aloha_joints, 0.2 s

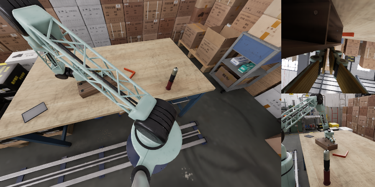R joints 2 62 94 -42 100 -15, 602 -239 86, -75 -64 -15, 65 -76 1, 6. Torso joints 9. Base. Camera 16 148 668, 29 -49 -82, -86 -51 0
[0.028, 1.075, 1.643, -0.730, 1.738, -0.268, 0.03, 0.009, 0.000, 0.000, 0.000]

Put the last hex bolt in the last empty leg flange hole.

[0.028, 1.076, 1.643, -0.731, 1.736, -0.268, 0.00, 0.009, 0.000, 0.000, 0.000]
